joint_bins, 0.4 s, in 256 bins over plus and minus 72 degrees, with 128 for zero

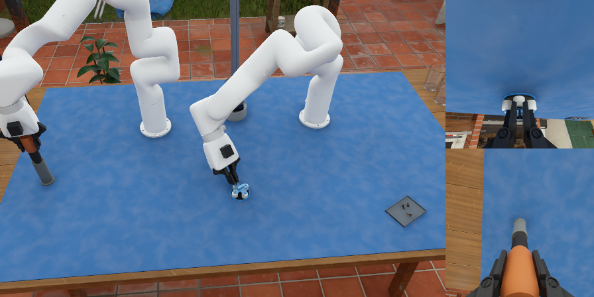R joints 8 -2 -63 125 -3 56 -63, 315 -702 190, 0 0 -100, -17 98 0, 38. L joints 31 34 36 114 -64 67 -39, 387 -51 44, 50 36 -79, -57 82 1, 8. Camera 1238 -154 1045, -70 6 -71, 8 100 0

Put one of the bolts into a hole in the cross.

128 128 128 128 128 128 128 80 128 128 128 128 128 128 128 67
